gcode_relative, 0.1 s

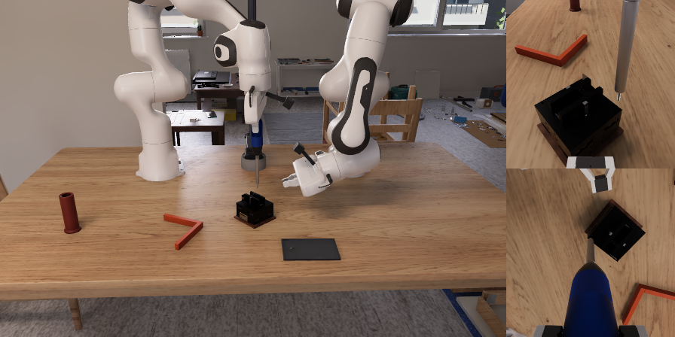R 379 -3 285, -3 4 -100, 98 -17 -3, 34. L 402 87 112, 0 -95 -33, -100 0 0, 0. Camera 1541 -50 631, -92 3 -38, 3 100 0

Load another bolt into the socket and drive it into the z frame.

T1 G91 G1 X0.2 Y-0.5 Z-4.6 A0.0 B0.0 C0.0 S0.0
T2 G91 G1 X0.0 Y0.1 Z0.0
